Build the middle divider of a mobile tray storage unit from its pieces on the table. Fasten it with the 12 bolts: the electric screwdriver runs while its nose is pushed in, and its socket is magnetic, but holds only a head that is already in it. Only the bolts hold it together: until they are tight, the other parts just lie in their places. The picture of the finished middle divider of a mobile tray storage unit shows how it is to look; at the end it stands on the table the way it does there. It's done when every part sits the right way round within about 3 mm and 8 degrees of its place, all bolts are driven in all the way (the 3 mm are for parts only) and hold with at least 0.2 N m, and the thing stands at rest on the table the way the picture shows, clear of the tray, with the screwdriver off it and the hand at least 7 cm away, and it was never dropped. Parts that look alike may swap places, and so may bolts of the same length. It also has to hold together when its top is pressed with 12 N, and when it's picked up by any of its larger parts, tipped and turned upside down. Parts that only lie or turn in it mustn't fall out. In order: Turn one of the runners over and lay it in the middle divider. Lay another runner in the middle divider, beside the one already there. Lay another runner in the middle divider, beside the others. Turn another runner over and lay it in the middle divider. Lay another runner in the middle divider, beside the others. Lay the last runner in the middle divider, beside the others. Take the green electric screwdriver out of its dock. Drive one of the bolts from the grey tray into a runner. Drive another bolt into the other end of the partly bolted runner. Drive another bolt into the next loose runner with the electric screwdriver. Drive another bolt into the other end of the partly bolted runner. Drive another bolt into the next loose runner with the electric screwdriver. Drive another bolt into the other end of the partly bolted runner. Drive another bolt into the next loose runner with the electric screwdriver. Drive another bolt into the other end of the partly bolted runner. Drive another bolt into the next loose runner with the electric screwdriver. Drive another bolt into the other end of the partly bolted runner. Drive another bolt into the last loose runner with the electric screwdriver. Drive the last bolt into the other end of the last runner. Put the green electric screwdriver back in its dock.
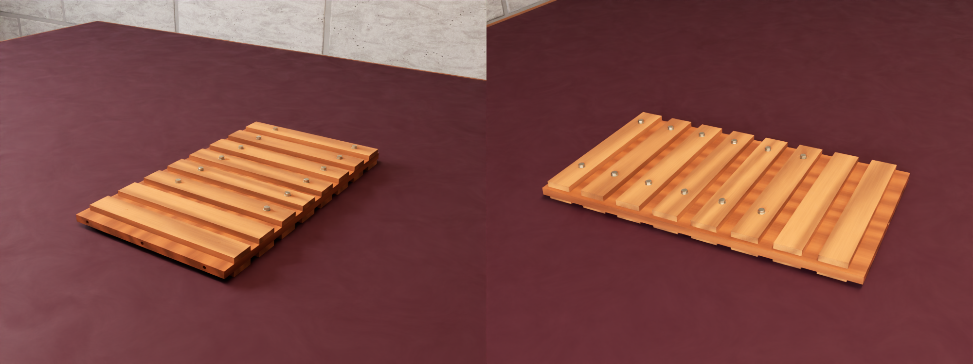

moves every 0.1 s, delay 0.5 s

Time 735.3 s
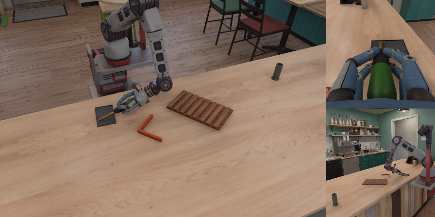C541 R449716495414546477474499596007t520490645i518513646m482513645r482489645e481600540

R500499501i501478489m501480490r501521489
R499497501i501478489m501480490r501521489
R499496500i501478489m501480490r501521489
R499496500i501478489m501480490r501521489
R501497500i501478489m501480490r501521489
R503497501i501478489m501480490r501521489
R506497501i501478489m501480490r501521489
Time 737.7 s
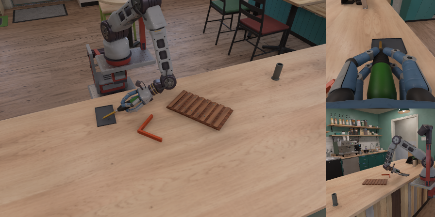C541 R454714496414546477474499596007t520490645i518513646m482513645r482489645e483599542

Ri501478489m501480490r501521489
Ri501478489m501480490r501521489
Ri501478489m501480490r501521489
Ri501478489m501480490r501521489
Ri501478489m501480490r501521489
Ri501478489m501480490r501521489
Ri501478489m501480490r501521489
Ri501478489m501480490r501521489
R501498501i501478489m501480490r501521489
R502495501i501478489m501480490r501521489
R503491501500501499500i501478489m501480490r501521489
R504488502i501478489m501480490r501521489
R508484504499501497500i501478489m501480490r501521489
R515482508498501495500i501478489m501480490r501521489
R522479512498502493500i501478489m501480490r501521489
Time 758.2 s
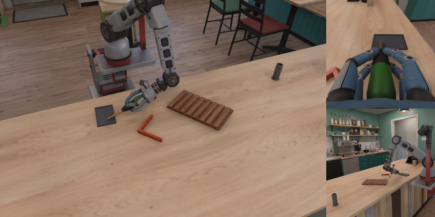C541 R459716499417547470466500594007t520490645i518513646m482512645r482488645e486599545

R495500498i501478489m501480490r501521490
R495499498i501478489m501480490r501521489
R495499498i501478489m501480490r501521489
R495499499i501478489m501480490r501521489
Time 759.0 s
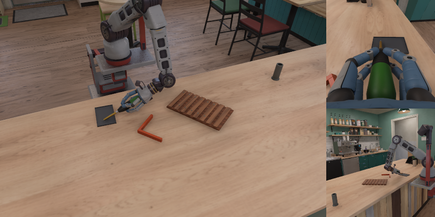C541 R454715498417547470466500594007t520490645i518513646m482512645r482488645e484598543

R497499499i501478489m501480490r501521489
R498500499i501478489m501480490r501521489
R498500499i501478489m501480490r501521490
R497499499t497512494i501478489m501480490r501521490
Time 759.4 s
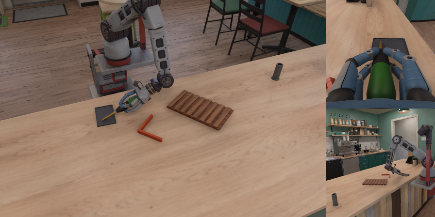C541 R451715497417547470466500594007t520490645i518513646m482512645r482488645e482598543

Ri501478489m501480490r501521489
R498499499i501478489m501480490r501521489
R498500499i501478489m501480490r501521489
R497499499i501478489m501480490r501521490
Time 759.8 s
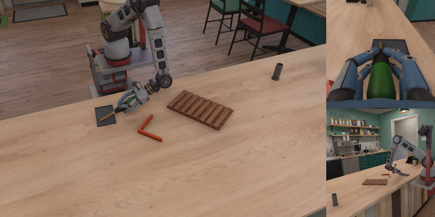C541 R450715496417547470466500594007t520490645i518513646m482512645r482488645e481598542

R500499500i501478489m501480490r501521489
Ri501478489m501480490r501521489
Ri501478489m501480490r501521489
Ri501478489m501480490r501521489
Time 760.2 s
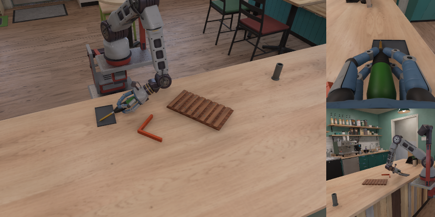C541 R449715496417547470466500594007t520490645i518513646m482512645r482488645e481598542

Ri501478489m501480490r501521489
Ri501478489m501480490r501521489
Ri501478489m501480490r501521489
R500499500i501478489m501480490r501521489
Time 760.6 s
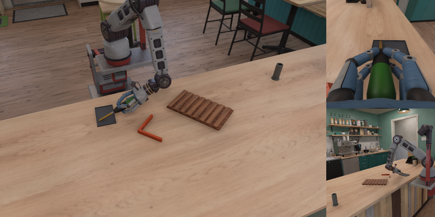C541 R449715496417547470466500594007t520490645i518513646m482512645r482488645e480598542

R499498500i501478489m501480490r501521489
R499496500i501478489m501480490r501521489
R500496500i501478489m501480490r501521489
R501496500i501478489m501480490r501521490
R502497501i501478489m501480490r501521489
R505497502i501478489m501480490r501521489
R508498503i501478489m501480490r501521489
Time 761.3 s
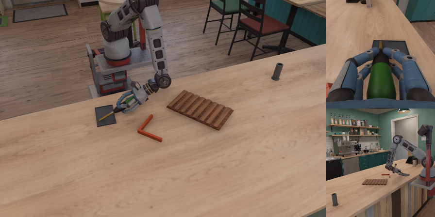C541 R449715496417547470466500594007t520490645i518513646m482512645r482488645e480598542

R510499504i501478489m501480490r501521489
R510500504i501478489m501480490r501521489
R507500503t498512494i501478489m501480490r501521489
Ri501478489m501480490r501521490
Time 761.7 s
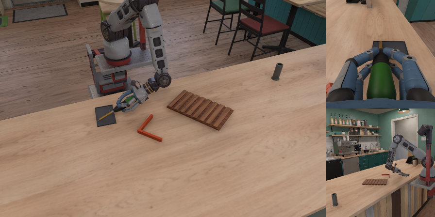C541 R449714496417547470466500594007t520490645i518513646m482512645r482488645e480597542

Ri501478489m501480490r501521489
Ri501478489m501480490r501521489
Ri501478489m501480490r501521489
Ri501478489m501480490r501521489
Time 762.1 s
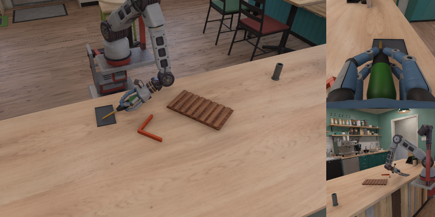C541 R453714497417547470466500594007t520490645i518513646m482512645r482488645e482597544

Ri501478489m501480490r501521489
Ri501478489m501480490r501521489
Ri501478489m501480490r501521489
Ri501478489m501480490r501521489
Ri501478489m501480490r501521489
Ri501478489m501480490r501521489
Ri501478489m501480490r501521489
Ri501478489m501480490r501521489
Ri501478489m501480490r501521489
Ri501478489m501480490r501521489
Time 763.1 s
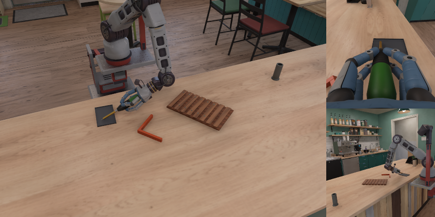C541 R453714498417547470466500594007t520490645i518513646m482512645r482488645e483597544

Ri501478489m501480490r501521489
Ri501478489m501480490r501521489
Ri501478489m501480490r501521489
R501498500i501478489m501480490r501521489
R502495501i501478489m501480490r501521489
R503491501500500499500i501478489m501480490r501521489
R503488501500500498500i501478489m501480490r501521489
R507485502500501497500i501478489m501480490r501521489
R513481505499502495500i501478489m501480490r501521489
R521477507498503492500i501478489m501480490r501521489
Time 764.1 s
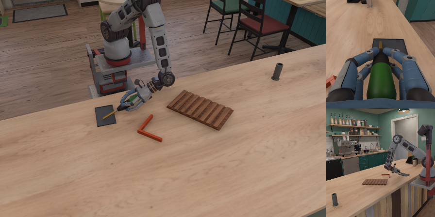C541 R453713498417547470466500594007t520490645i518513646m482512645r482488645e483597544

R529475509498504488500i501478489m501480490r501521489
R535474510497505484500i501478489m501480490r501521489
R538472511497507481500i501478489m501480490r501521489
R540471511497509477500i501478489m501480490r501521489
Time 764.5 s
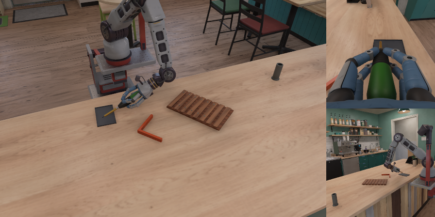C541 R456708498418550471467501594007t520490645i518513646m482512645r482488645e481593547

R541472511497512474500i501478489m501480490r501521489
R540474511498514473500i501478489m501480490r501521489
R538477510499515472500i501478489m501480490r501521489
R536481509501515472500i501478489m501480490r501521489
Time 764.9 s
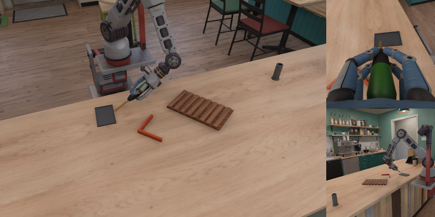C541 R469698503428564474474510596007t520490645i518513646m482512645r482488645e478583557

R535485509502516472500i501478489m501480490r501521489
R536490509503516474500i501478489m501480490r501521490
R536494510504516476500i501478489m501480490r501521490
R535499509505513480500i501478489m501480490r501521490
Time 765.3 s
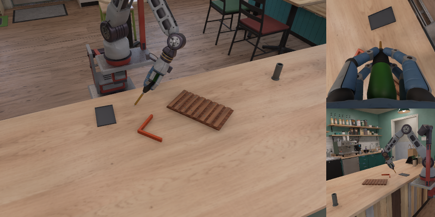C541 R486688508452586482497519598007t520490645i518513646m482512645r482488645e469572569

R530503508504510485500i501478489m501480490r501521490
R523506506503507490500i501478489m501480490r501521489
R515508504502504494500i501478489m501480490r501521489
R508508502501502496500i501478489m501480490r501521490
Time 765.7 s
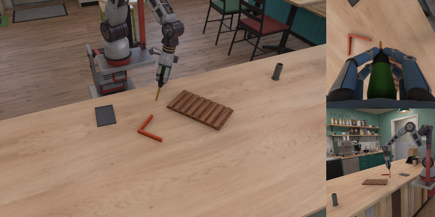C541 R502683513484598492526512596007t520490645i518513646m482512645r482489645e461567575

R504507501i501478489m501480490r501521490
R502504501501501498500i501478489m501480490r501521490
Ri501478489m501480490r501521490
R500499500i501478489m501480490r501521489
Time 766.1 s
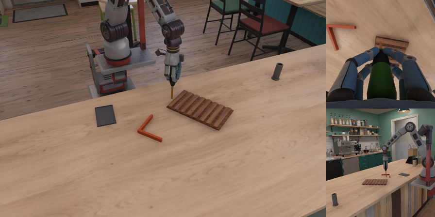C541 R514685516503600498540501592007t520490645i518513646m482512645r482489645e461567574

Ri501478489m501480490r501521489
Ri501478489m501480490r501521490
Ri501478489m501480490r501521490
Ri501478489m501480490r501521490
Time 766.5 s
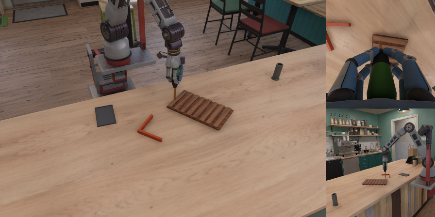C541 R516688517506600499541498591007t520490645i518513646m482512645r482489645e462568573

Ri501478489m501480490r501521489
Ri501478489m501480490r501521489
Ri501478489m501480490r501521490
R498500501i501478489m501480490r501521490
R496500503i501478489m501480490r501521490
R495501504i501478489m501480490r501521490
R496501503i501478489m501480490r501521489
R498501501i501478489m501480490r501521489
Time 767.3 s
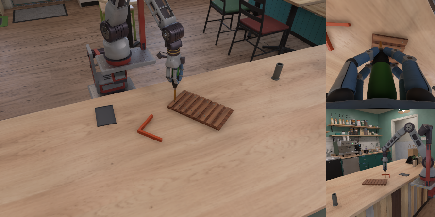C541 R516688517506600499541498591007t520490645i518513646m482512645r482489645e462568573

R499501501i501478489m501480490r501521490
R500502500i501478489m501480490r501521490
R500502500i501478489m501480490r501521490
R500502500i501478489m501480490r501521490
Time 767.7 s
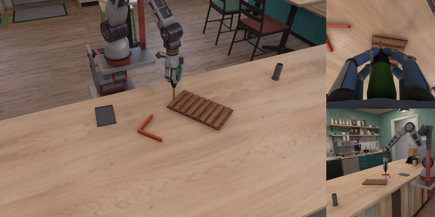C541 R514688518506600499541498591007t520490645i518513646m482512645r482489645e462568573

R500502500i501478489m501480490r501521490
R500502500i501478489m501480490r501521490
R500501500i501478489m501480490r501521489
R500501500i501478489m501480490r501521489
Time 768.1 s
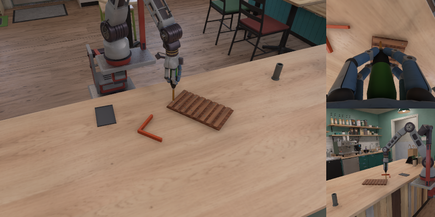C541 R514689518506600499541498591007t520490645i518513646m482512645r482489645e462568573

R500502500i501478489m501480490r501521490
R500502500i501478489m501480490r501521490
R500502500i501478489m501480490r501521489
Ri501478489m501480490r501521489
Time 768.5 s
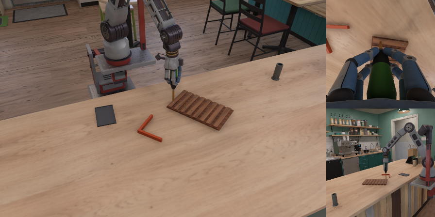C541 R514691518506600499541498591007t520490645i518513646m482512645r482489645e462568573

R499501501i501478489m501480490r501521489
R500502500i501478489m501480490r501521490
R500499500i501478489m501480490r501521490
Ri501478489m501480490r501521490
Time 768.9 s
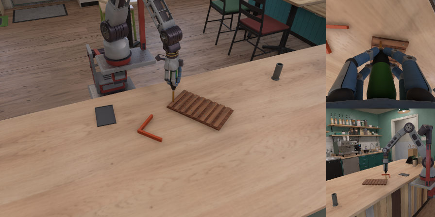C541 R514692518506600499541498591007t520490645i518513646m482512645r482488645e463569572

Ri501478489m501480490r501521490
Ri501478489m501480490r501521489
Ri501478489m501480490r501521489
Ri501478489m501480490r501521490
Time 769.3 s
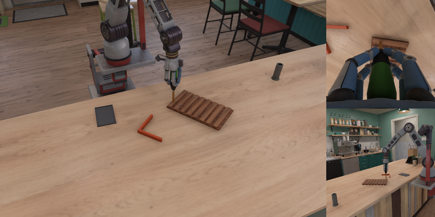C541 R514692518506600499541498591007t520490645i518513646m482512645r482489645e463569572

Ri501478489m501480490r501521490
Ri501478489m501480490r501521490
R500501500i501478489m501480490r501521489
R500502500i501478489m501480490r501521489
R500504500i501478490m501480490r501521490
Ri501478490m501480490r501521490
Ri501478490m501480490r501521490
Ri501478490m501480490r501521490
R500503500i501478490m501480490r501521490
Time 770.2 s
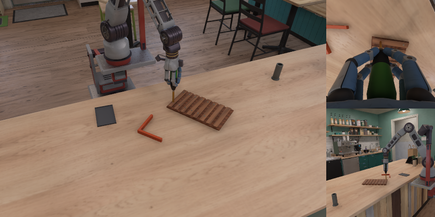C541 R514692518506600499541498591007t520490645i518513646m482512645r482489645e463569572

R500504500i501478490m501480490r501521490
Ri501478490m501480490r501521490
Ri501478490m501480490r501521490
Ri501478490m501480490r501521490
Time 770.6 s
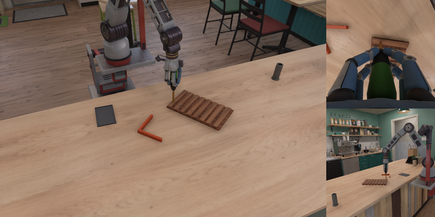C541 R514693518506600499541498591007t520490645i518513646m482512645r482489645e463569572

Ri501478490m501480490r501521490
R500504500i501478490m501480490r501521490
Ri501478490m501480490r501521490
Ri501478490m501480490r501521490
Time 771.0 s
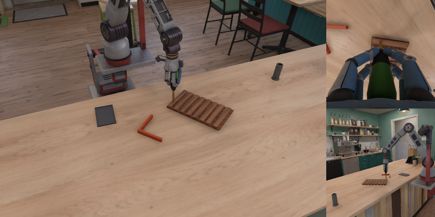C541 R514693518506600499541498591007t520490645i518513646m482512645r482489645e463569571

Ri501478490m501480490r501521490
Ri501478490m501480490r501521490
Ri501478490m501480490r501521490
R500504501i501478490m501480490r501521490
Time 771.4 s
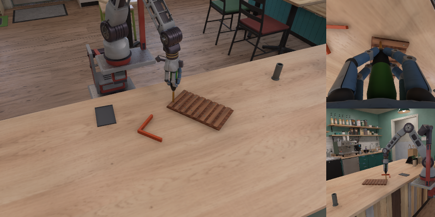C541 R514693518506600499541498591007t520490645i518513646m482512645r482489645e463569571

Ri501478490m501480490r501521490
Ri501478490m501480490r501521490
Ri501478490m501480490r501521490
Ri501478490m501480490r501521490
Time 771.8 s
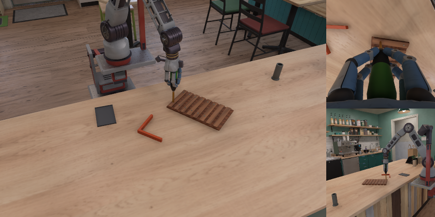C541 R514693518506600499541498591007t520490645i518513646m482512645r482489645e463569571

Ri501478490m501480490r501521490
R500504500i501478490m501480490r501521490
Ri501478490m501480490r501521490
Ri501478490m501480490r501521490
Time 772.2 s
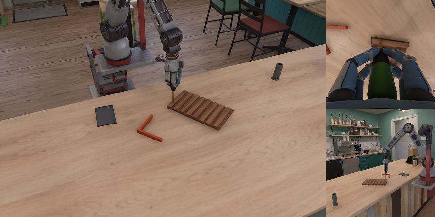C541 R514694518506600499541498591007t520490645i518513646m482512645r482489645e463569571

Ri501478490m501480490r501521490
Ri501478490m501480490r501521490
Ri501478490m501480490r501521490
Ri501478490m501480490r501521490
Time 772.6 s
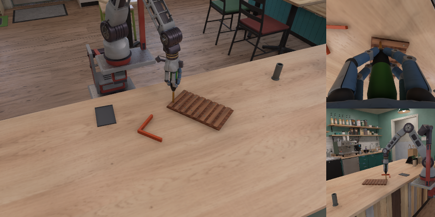C541 R514694518506600499541498591007t520490645i518513646m482512645r482489645e464569571

Ri501478490m501480490r501521490
R500504500i501478490m501480490r501521490
Ri501478490m501480490r501521490
Ri501478490m501480490r501521490
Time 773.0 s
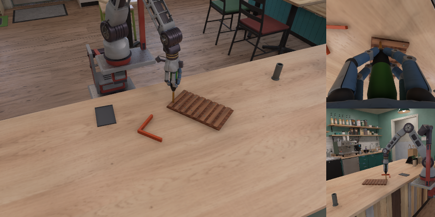C541 R514694518506600499541498591007t520490645i518513646m482512645r482489645e464569571

Ri501478490m501480490r501521490
Ri501478490m501480490r501521490
Ri501478490m501480490r501521490
Ri501478490m501480490r501521490
